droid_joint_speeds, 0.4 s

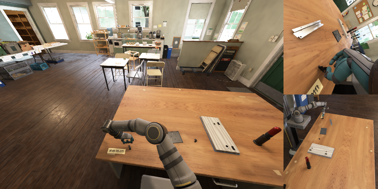R joints -25 71 55 69 118 -106 -26, 347 311 45, -19 -6 -98, 24 -97 1, 2, tips 14 29 90, 15 50 92, 6 36 63. Torso joints 505. Base. Camera 26 171 732, 80 11 -59, 13 -99 0

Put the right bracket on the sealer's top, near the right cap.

[-0.01, 0.03, -0.01, 0.00, -0.01, 0.03, 0.01, 0.98, 0.000, 0.000, 0.000, 0.000, 0.000, 0.000, 0.000, 0.000, 0.000, 0.000, 0.000, 0.000, 0.000]
